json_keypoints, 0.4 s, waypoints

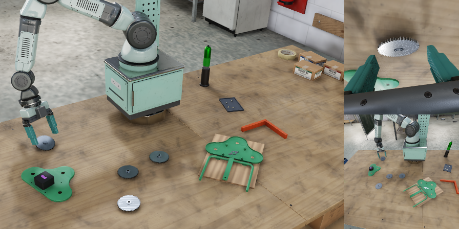R 15 -441 804, 35 12 -93, -33 94 0, 84. Camera 1353 -860 1736, -68 51 -52, 57 82 5
{"arm": {"points": [-27.4, -455.4, 915.1, 32.2, -489.6, 803.8, -2.5, -391.6, 803.7]}}

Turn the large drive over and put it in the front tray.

{"arm": {"points": [-28.3, -457.8, 893.7, 29.7, -494.6, 782.4, -0.7, -395.1, 782.3]}}
